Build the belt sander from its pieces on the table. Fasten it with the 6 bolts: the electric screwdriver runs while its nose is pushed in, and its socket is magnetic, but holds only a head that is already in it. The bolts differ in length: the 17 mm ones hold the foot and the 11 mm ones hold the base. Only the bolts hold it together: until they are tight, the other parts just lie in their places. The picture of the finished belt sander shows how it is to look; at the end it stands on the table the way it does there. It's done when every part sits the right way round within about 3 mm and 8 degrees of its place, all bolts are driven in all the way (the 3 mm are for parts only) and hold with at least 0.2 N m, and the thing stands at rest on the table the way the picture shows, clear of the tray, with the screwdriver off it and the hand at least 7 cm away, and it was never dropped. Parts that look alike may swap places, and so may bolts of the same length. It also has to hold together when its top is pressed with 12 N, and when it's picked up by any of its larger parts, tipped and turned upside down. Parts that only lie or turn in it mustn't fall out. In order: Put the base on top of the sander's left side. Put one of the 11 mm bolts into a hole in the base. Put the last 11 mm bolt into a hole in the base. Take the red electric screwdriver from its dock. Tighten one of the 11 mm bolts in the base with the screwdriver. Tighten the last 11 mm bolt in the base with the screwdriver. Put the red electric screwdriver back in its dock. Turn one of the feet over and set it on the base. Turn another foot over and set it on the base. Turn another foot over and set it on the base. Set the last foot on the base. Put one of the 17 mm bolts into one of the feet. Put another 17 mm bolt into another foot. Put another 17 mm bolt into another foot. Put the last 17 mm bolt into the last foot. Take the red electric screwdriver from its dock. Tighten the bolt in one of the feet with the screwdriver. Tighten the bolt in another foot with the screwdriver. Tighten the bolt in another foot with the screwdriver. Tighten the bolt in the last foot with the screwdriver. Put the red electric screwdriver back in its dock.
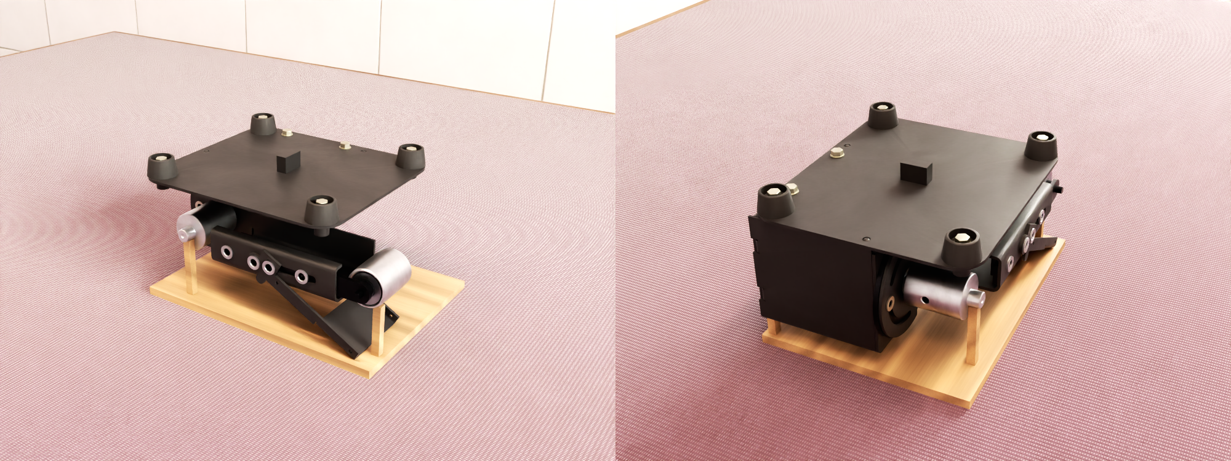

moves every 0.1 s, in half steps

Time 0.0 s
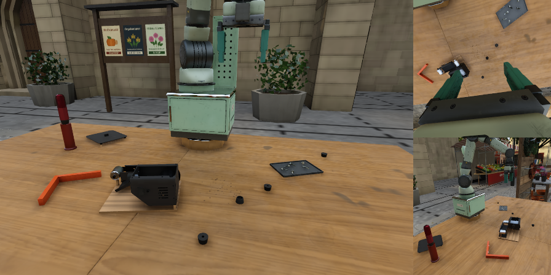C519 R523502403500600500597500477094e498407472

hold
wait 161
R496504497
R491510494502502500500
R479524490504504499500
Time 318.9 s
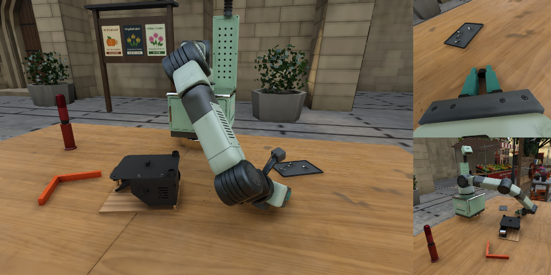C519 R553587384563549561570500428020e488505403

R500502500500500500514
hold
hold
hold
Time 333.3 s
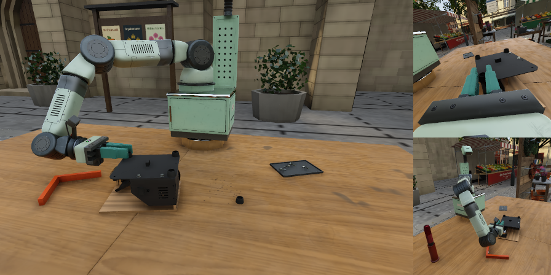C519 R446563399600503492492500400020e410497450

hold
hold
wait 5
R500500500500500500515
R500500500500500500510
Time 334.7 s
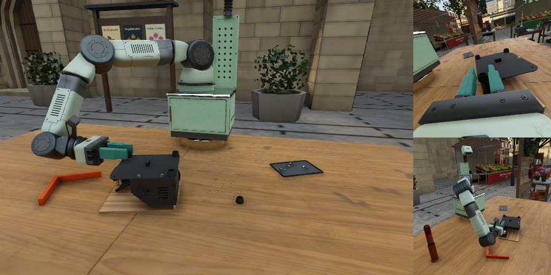C519 R446563399600504492492501400030e410497450

R498478500
R494466501
R490464500
R490470500
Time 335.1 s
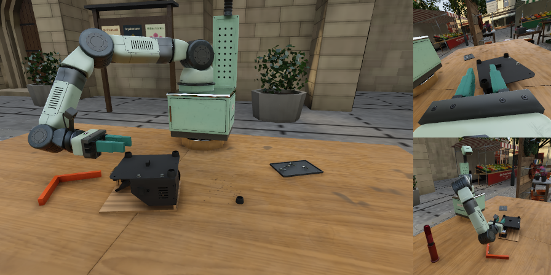C519 R445557399600504492491501400036e409492451

hold
hold
R500500500
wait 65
R502500500500500502504
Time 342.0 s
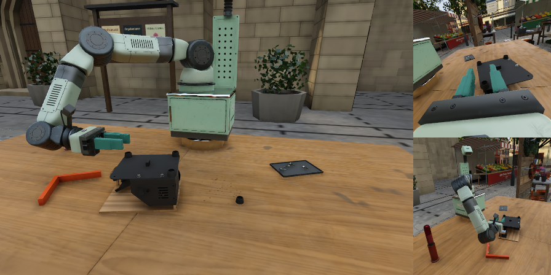C519 R444555399600504492492501400036e409490451

R507498497499498506500
R517498495500498512500
R532496492502498523500
R543496490503500529500
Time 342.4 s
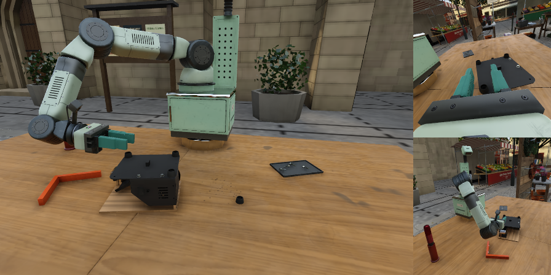C519 R449554398599515493493500400040e410484450

R549492487503498537500
R553494487503498539500
R554494485503498541500
R554498485503498541500
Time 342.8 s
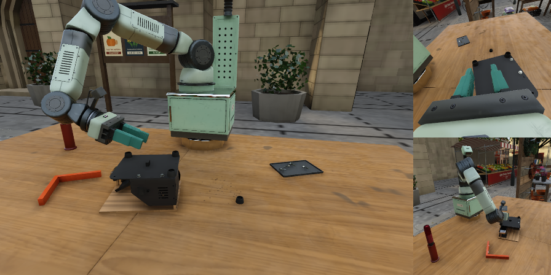C519 R460553395591541494494500400040e418466446

R554496485503498541500
R555498486503498541500
R555502486503498541500
R555504488503498541500
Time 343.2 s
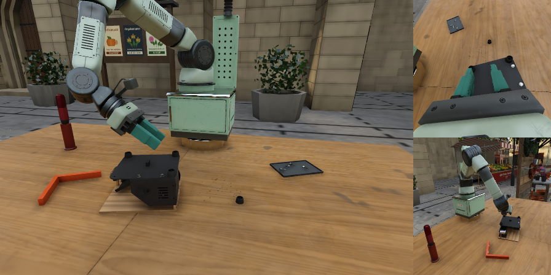C519 R471554392575566497495500400040e431450441

R555504488501498541500
R555504486501498541500
R557506486503498541500
R559508486503498541500
